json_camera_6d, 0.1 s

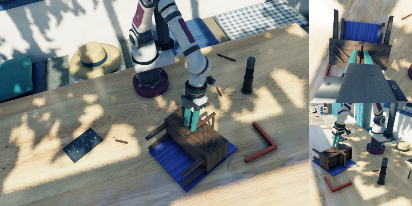R 125 78 979, -4 80 60, -62 -49 62, 22. Camera 947, -14 -66 -74
{"arm": {"position": [0.125, 0.078, 0.979], "rotation": [-0.787, 0.349, -0.509, -0.616, -0.491, 0.616], "gripper": 0.022}}

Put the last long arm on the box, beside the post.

{"arm": {"position": [0.147, 0.049, 0.995], "rotation": [-0.716, 0.382, -0.585, -0.698, -0.365, 0.616], "gripper": 0.025}}
